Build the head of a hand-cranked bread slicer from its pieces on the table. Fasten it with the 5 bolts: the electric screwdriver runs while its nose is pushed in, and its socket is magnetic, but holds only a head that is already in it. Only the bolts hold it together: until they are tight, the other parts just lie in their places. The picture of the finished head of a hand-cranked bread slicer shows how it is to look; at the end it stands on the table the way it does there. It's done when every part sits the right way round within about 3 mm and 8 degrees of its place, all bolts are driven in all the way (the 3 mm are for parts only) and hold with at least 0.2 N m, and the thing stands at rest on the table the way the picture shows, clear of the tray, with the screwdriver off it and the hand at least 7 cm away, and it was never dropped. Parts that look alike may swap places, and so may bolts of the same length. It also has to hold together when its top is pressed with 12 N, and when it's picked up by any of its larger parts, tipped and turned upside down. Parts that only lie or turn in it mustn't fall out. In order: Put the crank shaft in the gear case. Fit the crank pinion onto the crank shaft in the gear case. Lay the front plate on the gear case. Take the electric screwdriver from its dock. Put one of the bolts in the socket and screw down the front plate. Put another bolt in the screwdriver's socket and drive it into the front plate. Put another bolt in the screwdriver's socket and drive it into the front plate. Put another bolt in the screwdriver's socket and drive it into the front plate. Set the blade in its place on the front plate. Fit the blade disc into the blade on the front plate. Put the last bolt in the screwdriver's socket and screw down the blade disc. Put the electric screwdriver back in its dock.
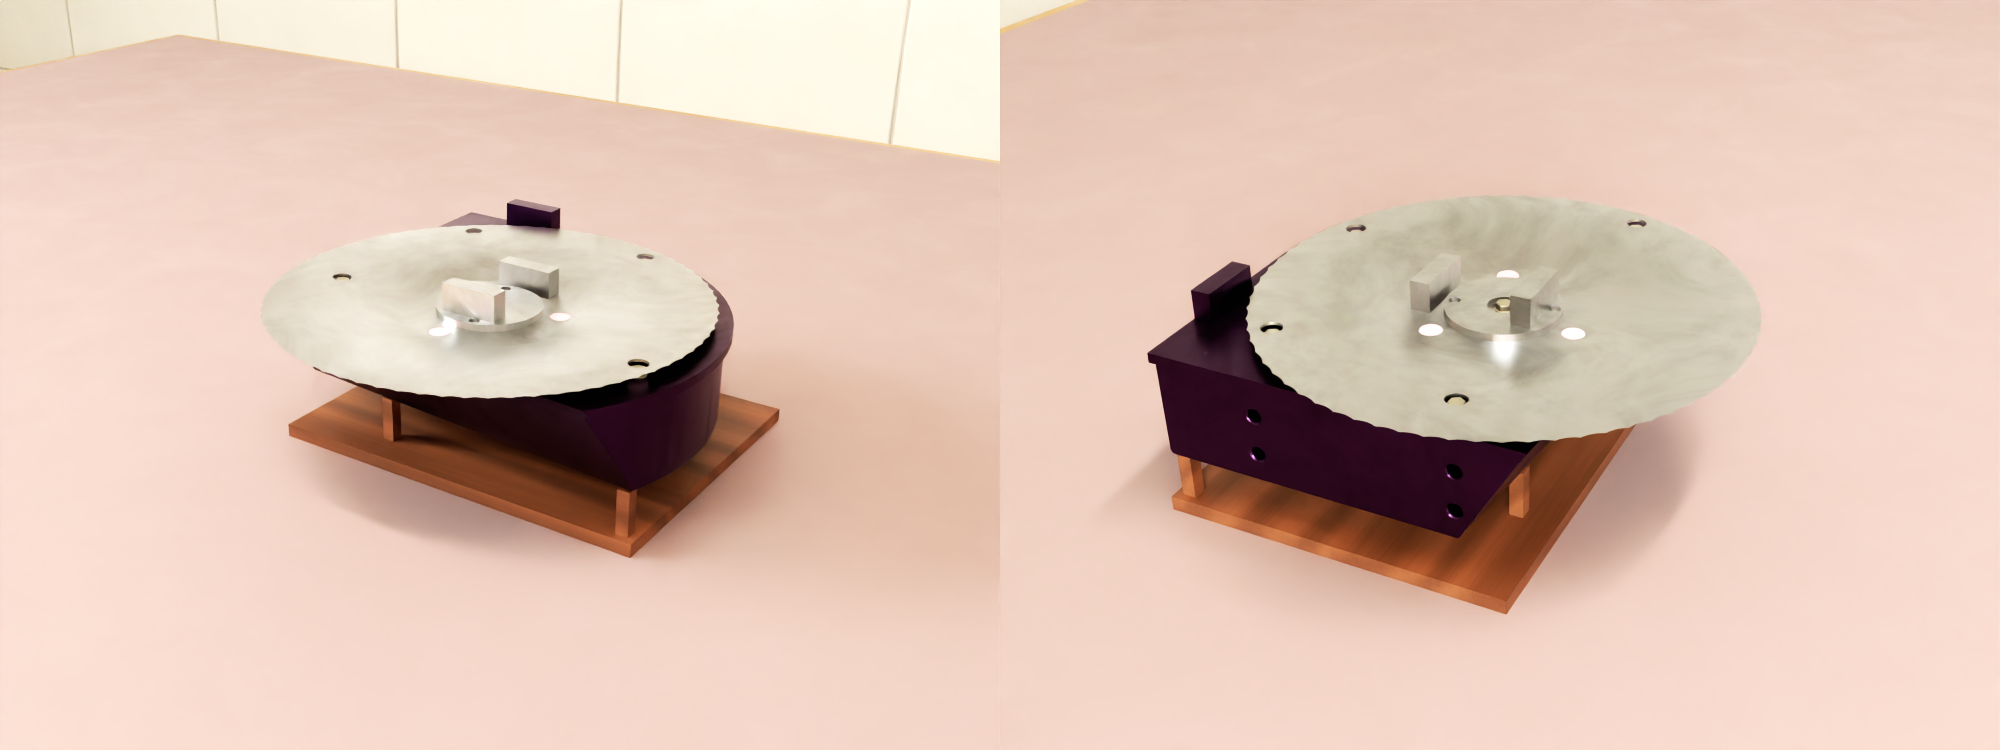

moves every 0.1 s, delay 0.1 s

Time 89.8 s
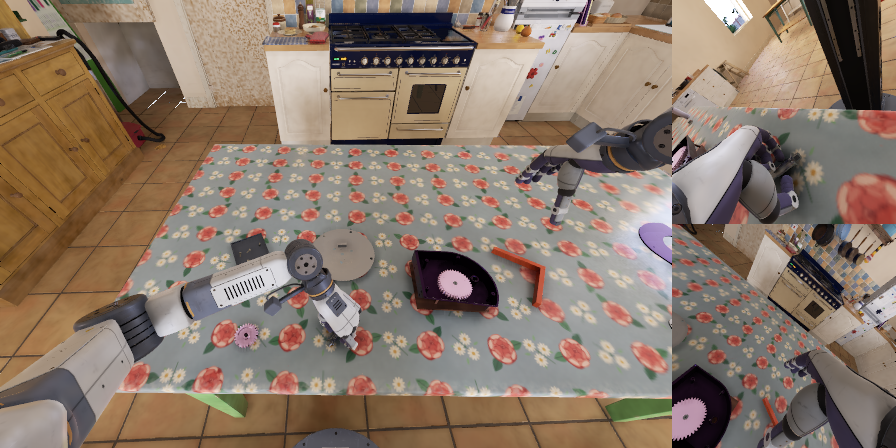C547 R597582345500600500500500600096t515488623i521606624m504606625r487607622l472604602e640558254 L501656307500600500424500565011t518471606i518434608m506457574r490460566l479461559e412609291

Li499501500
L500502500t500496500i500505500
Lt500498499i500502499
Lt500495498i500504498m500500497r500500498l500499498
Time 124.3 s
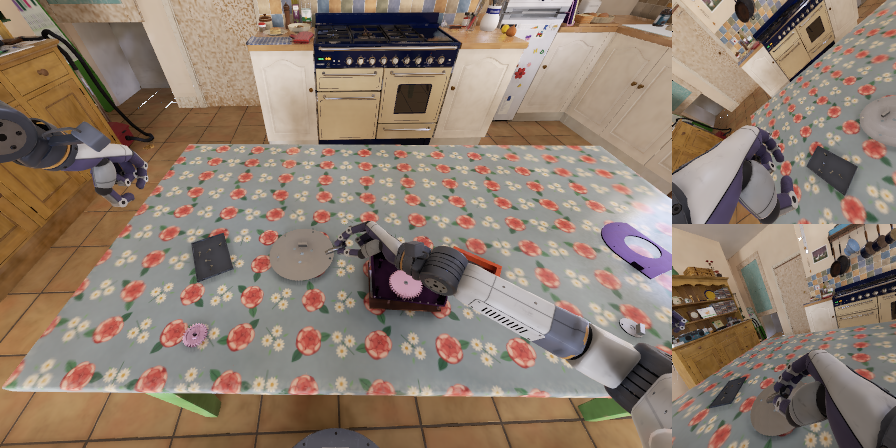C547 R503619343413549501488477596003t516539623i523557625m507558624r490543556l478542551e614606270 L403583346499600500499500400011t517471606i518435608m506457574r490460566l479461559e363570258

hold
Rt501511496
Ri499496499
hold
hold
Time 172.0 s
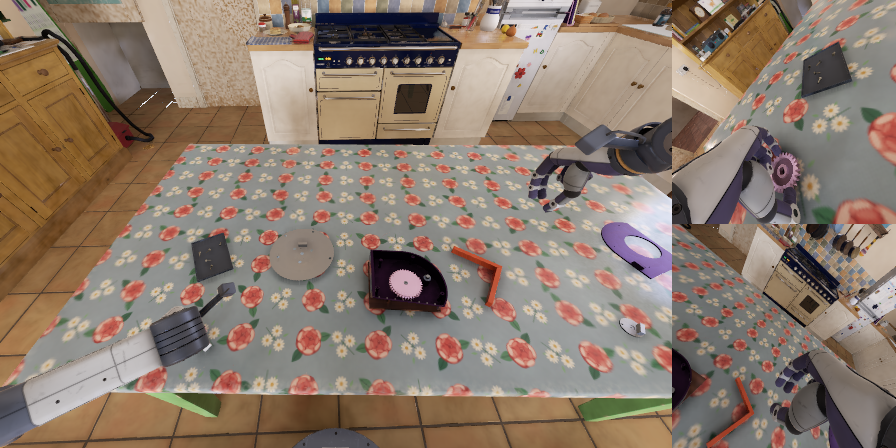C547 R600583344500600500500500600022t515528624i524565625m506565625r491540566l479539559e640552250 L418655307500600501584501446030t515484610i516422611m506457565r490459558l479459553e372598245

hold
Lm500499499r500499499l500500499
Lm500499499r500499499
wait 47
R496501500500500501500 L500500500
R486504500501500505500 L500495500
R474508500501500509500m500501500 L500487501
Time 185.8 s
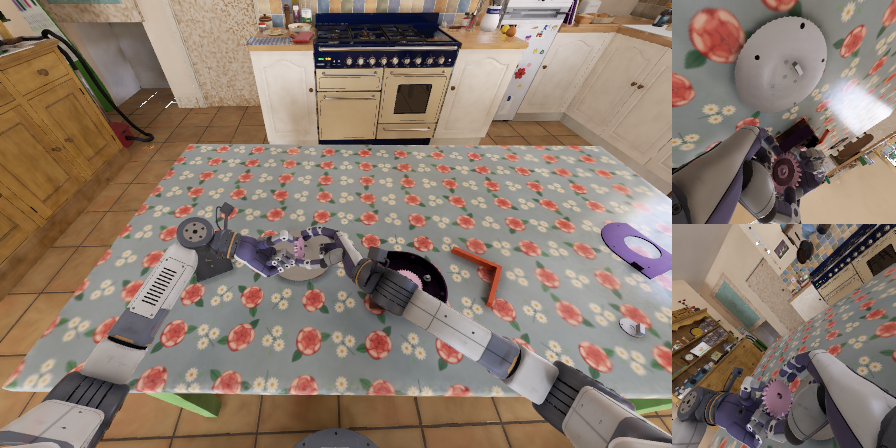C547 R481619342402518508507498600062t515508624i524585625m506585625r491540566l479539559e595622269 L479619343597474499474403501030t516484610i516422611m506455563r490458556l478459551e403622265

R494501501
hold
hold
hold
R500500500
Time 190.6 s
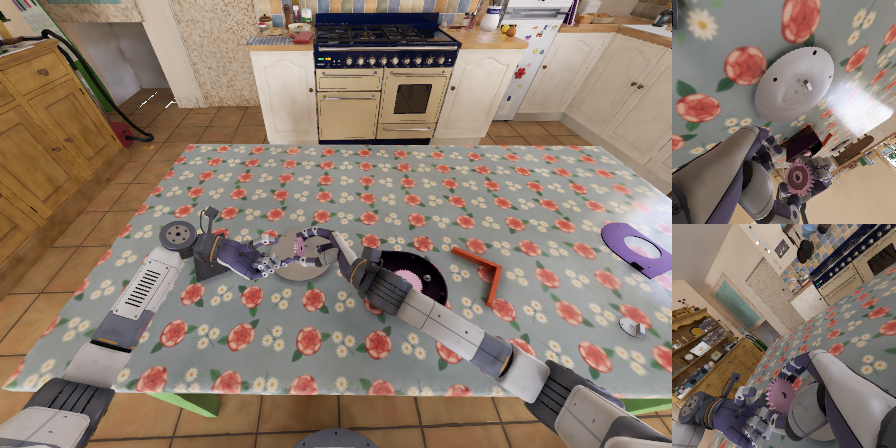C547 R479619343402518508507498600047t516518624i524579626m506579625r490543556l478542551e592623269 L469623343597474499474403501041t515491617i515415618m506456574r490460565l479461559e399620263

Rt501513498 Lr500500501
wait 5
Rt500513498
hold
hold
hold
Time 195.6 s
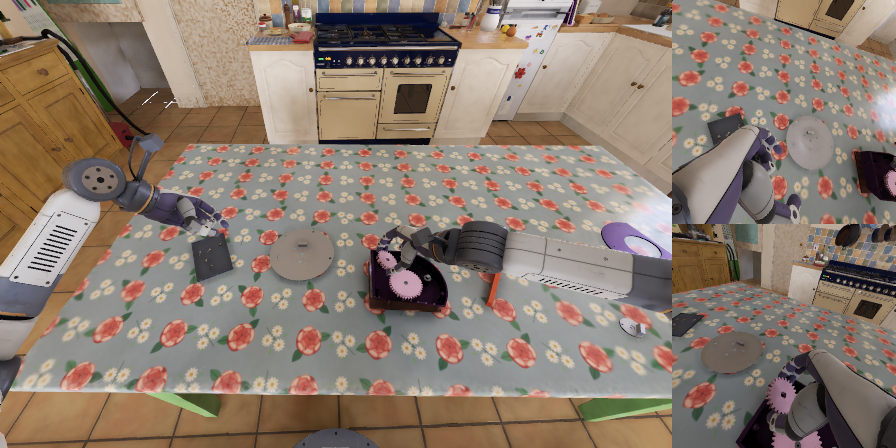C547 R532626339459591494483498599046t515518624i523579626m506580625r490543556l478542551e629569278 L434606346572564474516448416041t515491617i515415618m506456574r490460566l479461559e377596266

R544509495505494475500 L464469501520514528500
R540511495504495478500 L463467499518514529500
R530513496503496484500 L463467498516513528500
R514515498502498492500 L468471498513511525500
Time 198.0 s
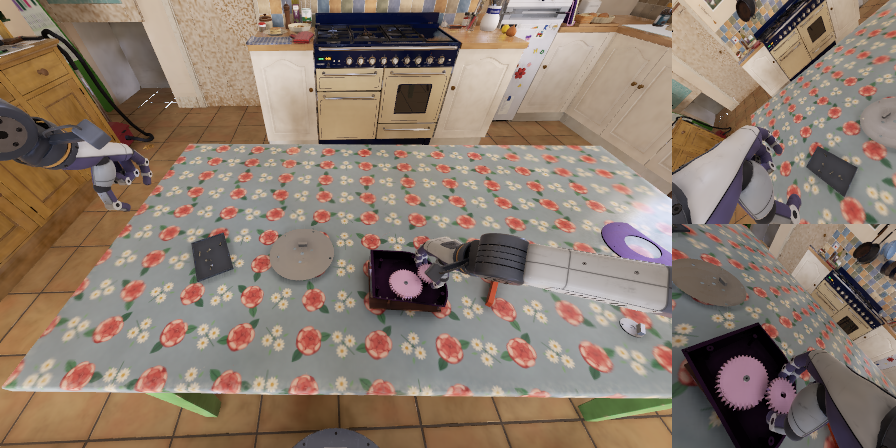C547 R556635336500600500473500596047t516518624i523579626m506580625r490543556l478542551e633565272 L403582347500600500500500400041t515491617i515415618m506456574r490460566l479461559e366575261

hold
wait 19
Ri500493499
hold
hold
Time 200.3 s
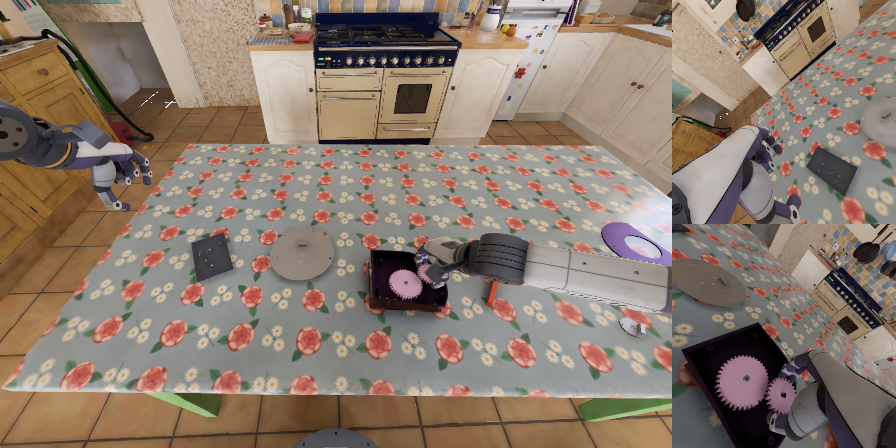C547 R556635336500600500473500596046t516518624i524579626m506580625r490543556l478542551e633565272 L403582347500600500500500400041t515491617i515415618m506456574r490460566l479461559e366575261

hold
Rt501513498i499494499
hold
hold
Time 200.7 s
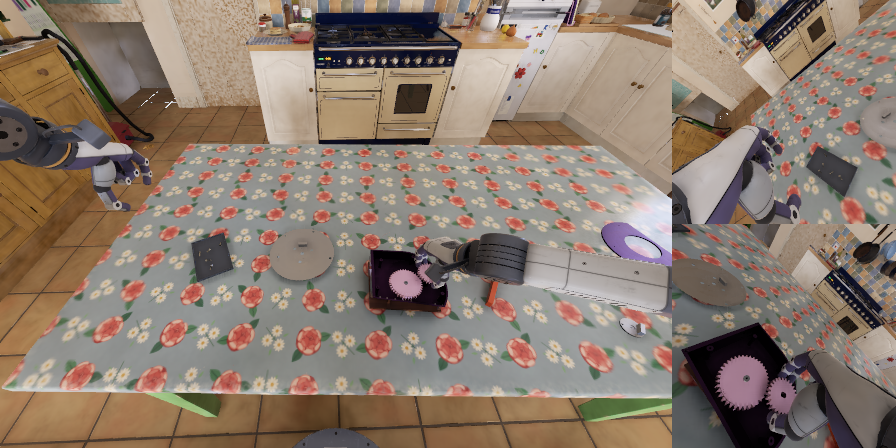C547 R556635336500600500473500596046t515518624i524578625m506580625r490543556l478542551e633565272 L403582347500600500500500400041t515491617i515415618m506456574r490460566l479461559e366575261

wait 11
R501501501
R502503501500501501500
R502504502500502502500
R502504502500503501500
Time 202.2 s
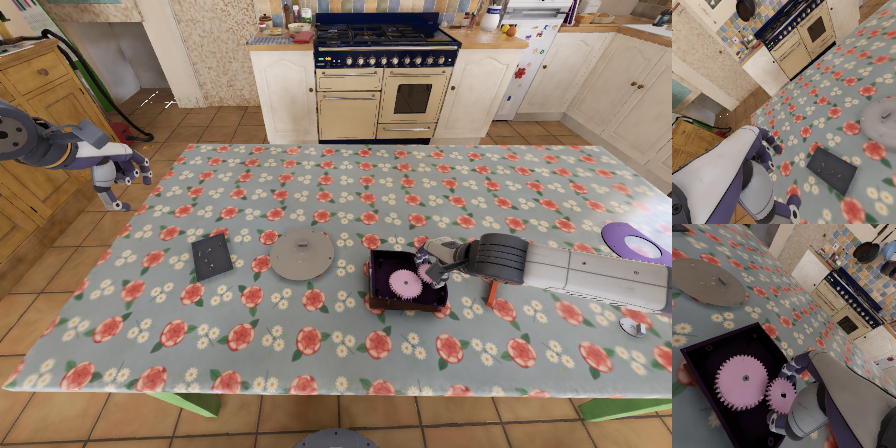C547 R556635336500600500474500596046t515518624i523578625m506580625r490543556l478542551e633565272 L403582347500600500500500400041t515491617i515415618m506456574r490460566l479461559e366575261

R501503501500502501500
hold
hold
hold
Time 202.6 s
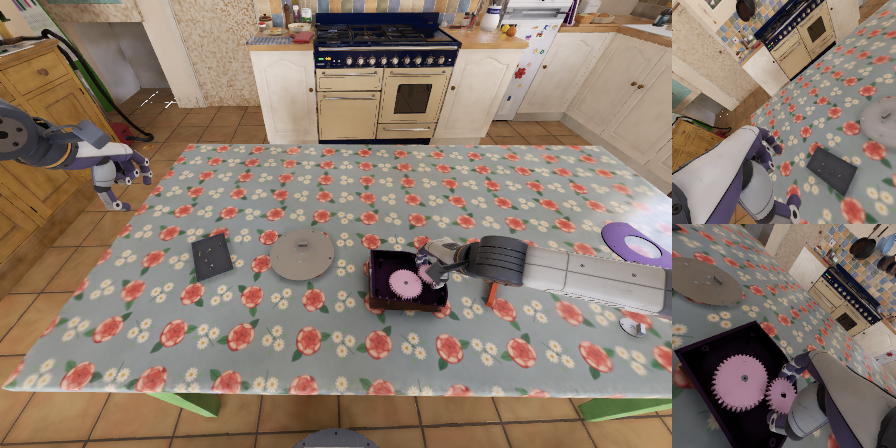C547 R557637337498600500476500597046t515518624i523578625m506580625r490543556l478542551e633566272 L403582347500600500500500400041t515491617i515415618m506456574r490460566l479461559e366575261

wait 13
Rt502513498
hold
hold
Rt501513498
hold
hold
Rt500513498
hold
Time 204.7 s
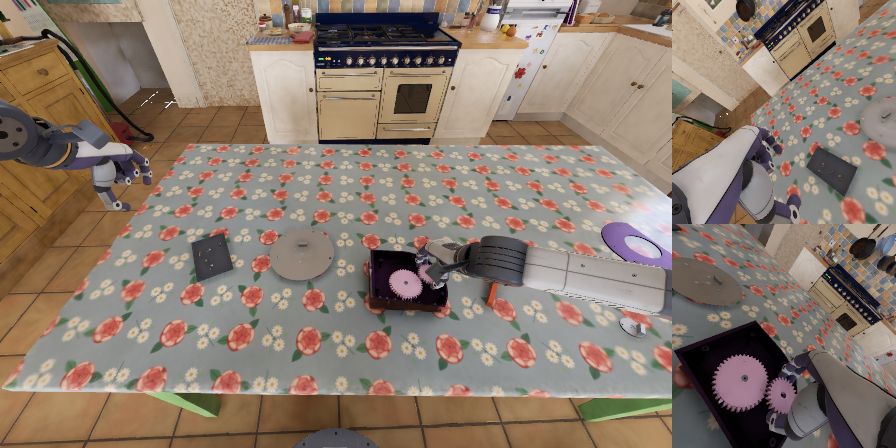C547 R557637337498600500476500597046t516518624i523579625m506579625r490543556l478542551e633566272 L403582347500600500500500400041t515491617i515415618m506456574r490460566l479461559e366575261

hold
hold
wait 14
Rm499494500
hold
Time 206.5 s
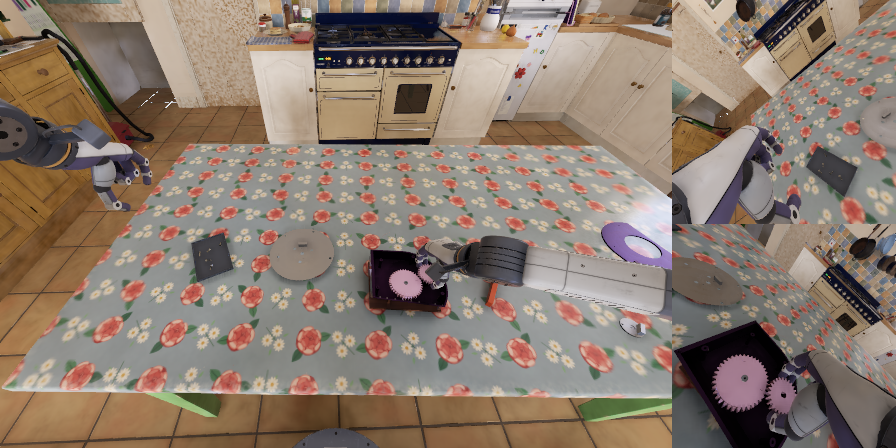C547 R557637337498600500476500597046t516518624i523578625m506579625r490543556l478542551e633566272 L403582347500600500500500400041t515491617i515415618m506456574r490460566l479461559e366575261

hold
Rm500494499
hold
hold
hold
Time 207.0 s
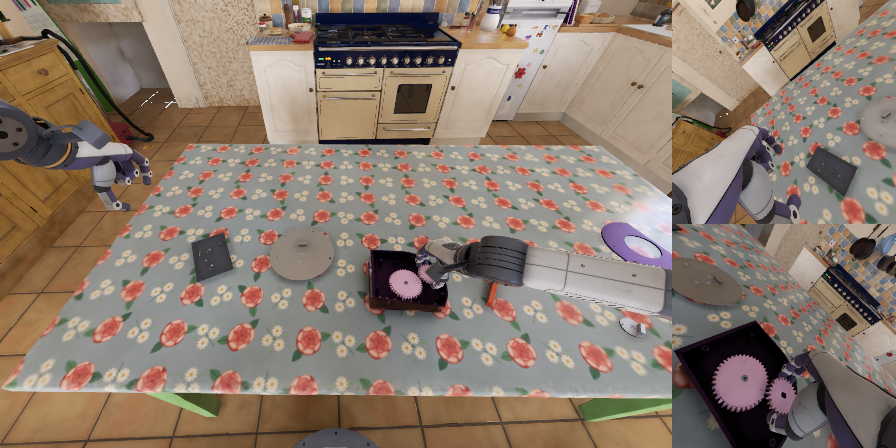C547 R557637337498600500476500597046t516518624i523579625m506579626r490543556l478542551e633566272 L403582347500600500500500400041t515491617i515415618m506456574r490460566l479461559e366575261

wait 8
R501501500501500498500
R501501499501501497500
R500501499
R500501500500500499500
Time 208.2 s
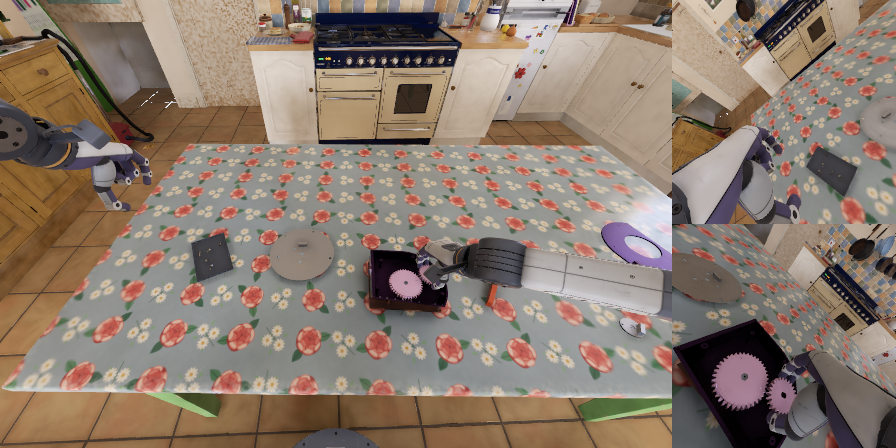C547 R557637336501600501477499597046t516518624i523579625m506579626r490543556l478542551e633566272 L403582347500600500500500400041t515491617i515415618m506456574r490460566l479461559e366575261

R500501501m500493498
R500501501500499500500
R499500500500500500500
R499500499500501500500t500513498m500494499
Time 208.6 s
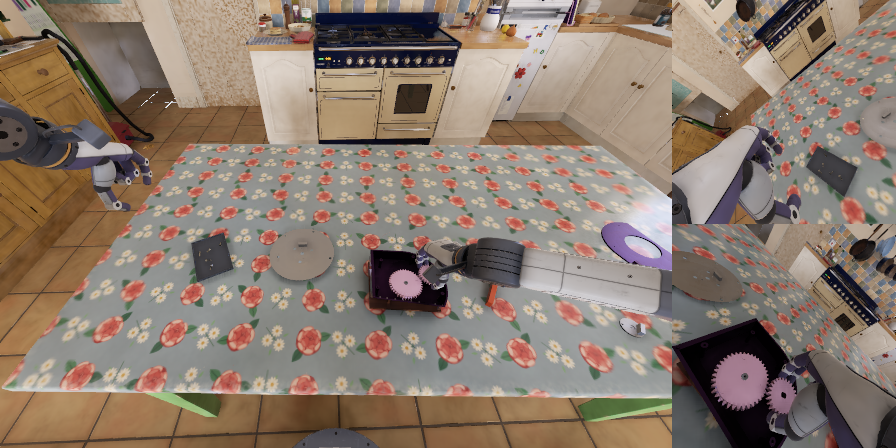C547 R557637337501600501476499597046t516518624i523578625m506579625r490543556l478542551e632566272 L403582347500600500500500400041t515491617i515415618m506456574r490460566l479461559e366575261

hold
R500501499
R501501500500499500500
R502501500
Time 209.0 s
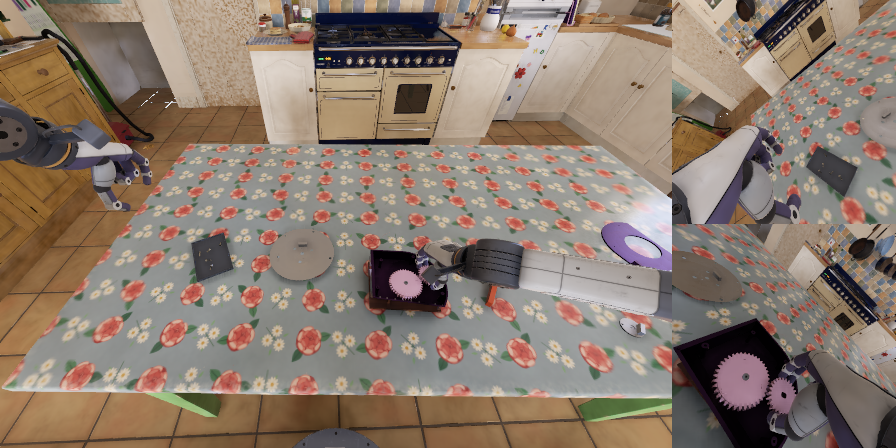C547 R557637336501600501477499597046t515518624i523578625m506579626r490543556l478542551e632567273 L403582347500600500500500400041t515491617i515415618m506456574r490460566l479461559e366575261

R501501501
R501501502500502500500
R500501502500501500500
R499501501
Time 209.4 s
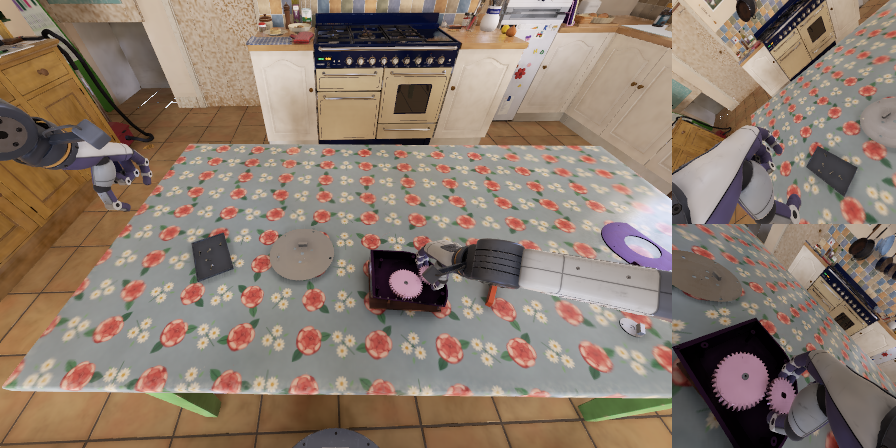C547 R557638337501600501477499597046t515518624i523578625m506579626r490543556l478542551e632567273 L403582347500600500500500400041t515491617i515415618m506456574r490460566l479461559e366575261

R499502501500500500500
R500502500500501500500
R501502500500502500500t501513498
R501501500500502500500
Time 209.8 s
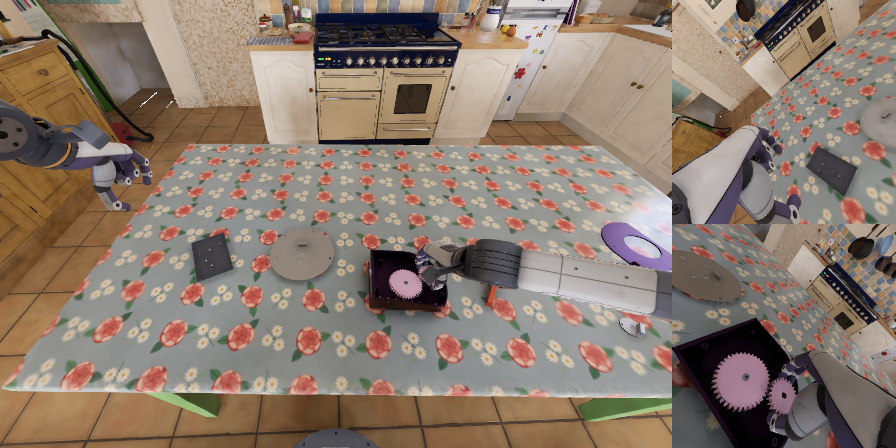C547 R557638337501600501478499598046t515517624i523578625m506579625r490543556l478542551e632567273 L403582347500600500500500400041t515491617i515415618m506456574r490460566l479461559e366575261

R500501500
hold
hold
hold
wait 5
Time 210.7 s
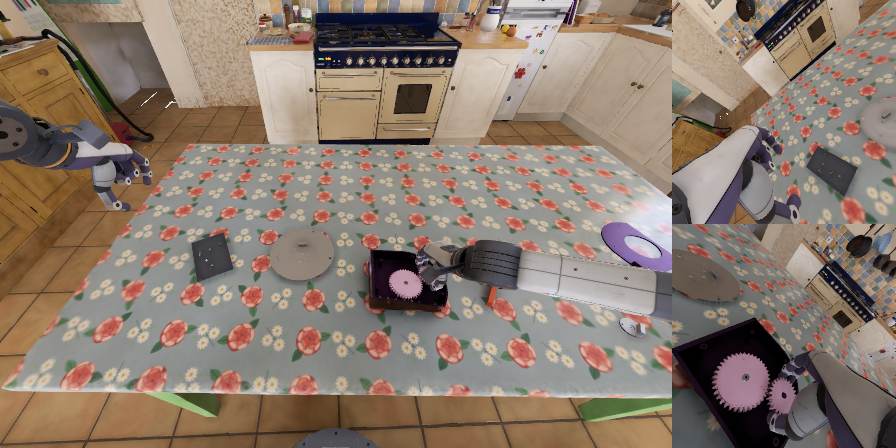C547 R557638337501600501479499598046t515517624i523578625m506579625r490543556l478542551e632567273 L403582347500600500500500400041t515491617i515415618m506456574r490460566l479461559e366575261

R501502500
hold
R501503500
R501504500
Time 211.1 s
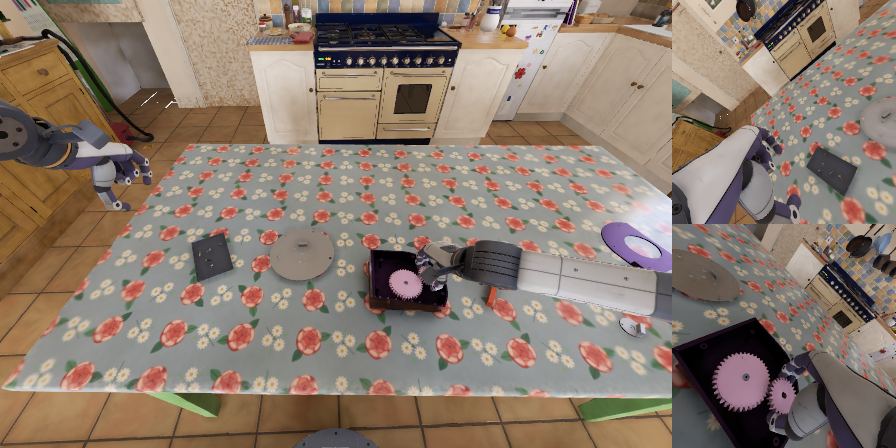C547 R557638337501600501479499598046t516517624i523578625m506579625r490543556l478542551e632567273 L403582347500600500500500400041t515491617i515415618m506456574r490460566l479461559e366575261

R501504500
Ri500496500
R501504500m500493498
Rt500513498
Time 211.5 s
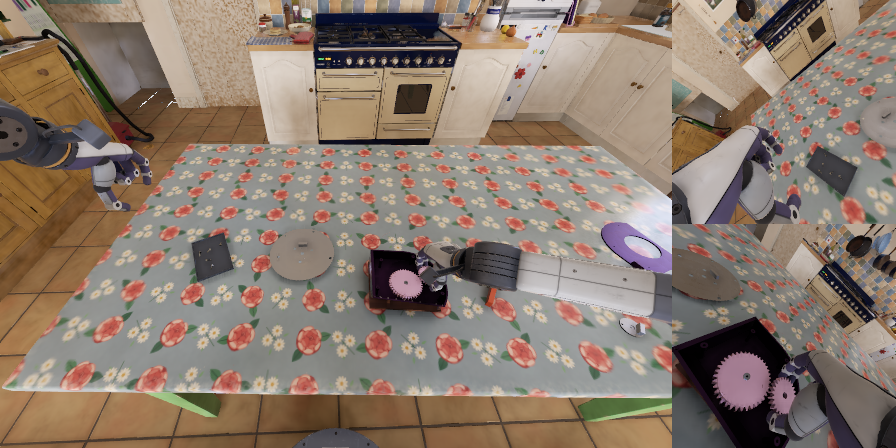C547 R557639337501600501479499598046t516518624i523577625m506579625r490543556l478542551e632568273 L403582347500600500500500400041t515491617i515415618m506456574r490460566l479461559e366575261

R502503500
Rt500513498i500494500m500495500
Ri500494499m500496500
Ri499493499m500496500
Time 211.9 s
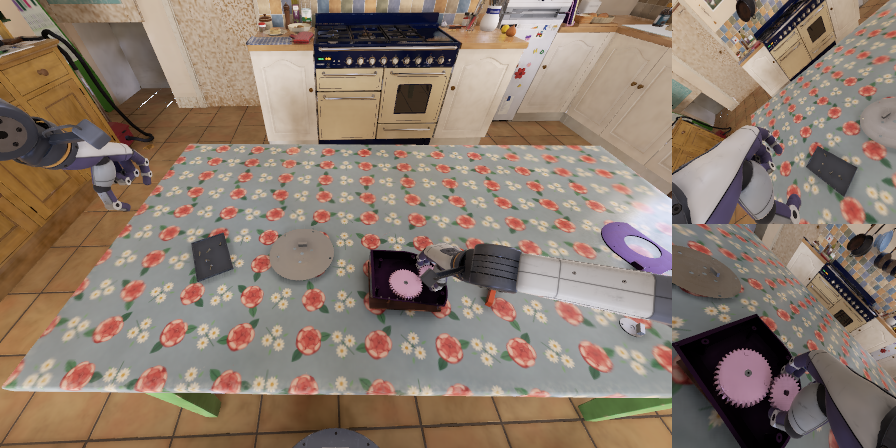C547 R557640336501600501479500598034t516524624i524573625m506571624r489543556l478542551e632568273 L403582347500600500500500400041t515491617i515415618m506456574r490460566l479461559e366575261

Rt500512497
hold
Rt501513497
Rt501512497
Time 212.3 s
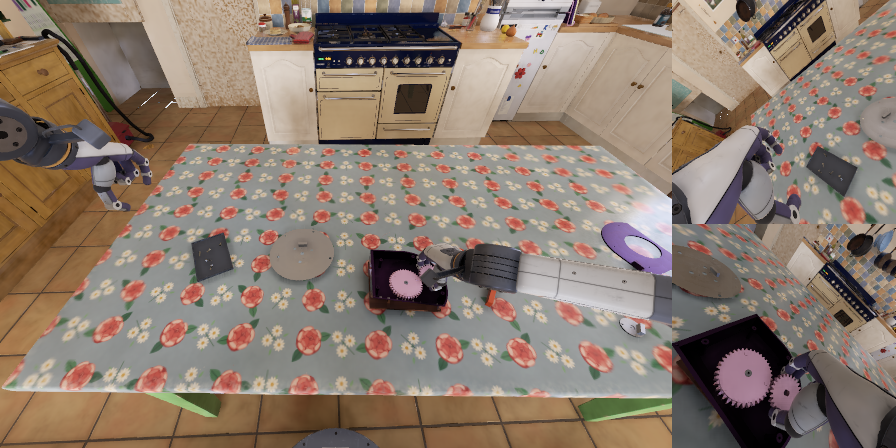C547 R557640336501600501479500598031t515524624i523572625m506568624r489543556l478542551e632568273 L403582347500600500500500400041t515491617i515415618m506456574r490460566l479461559e366575261

Rt501507499i500497500
Rt500501500i500499500
R500498502t500498500i500502500m500502500
Rt500497500i500504500m500504500
